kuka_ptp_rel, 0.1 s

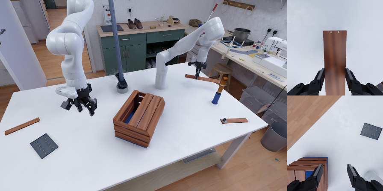R joints 53 23 66 91 -21 79 -27, 471 -280 303, 0 -1 -100, -67 -74 0, 59. L joints -22 48 86 129 -57 62 -89, 140 638 104, 1 1 -100, -77 64 0, 48. Camera 1016 -216 807, -71 29 -64, 36 93 3

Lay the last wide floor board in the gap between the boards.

L: PTP_REL {A1 3.21, A2 -1.81, A3 2.82, A4 -2.02, A5 3.22, A6 2.10, A7 -2.22}
L: GRIP(38.7)
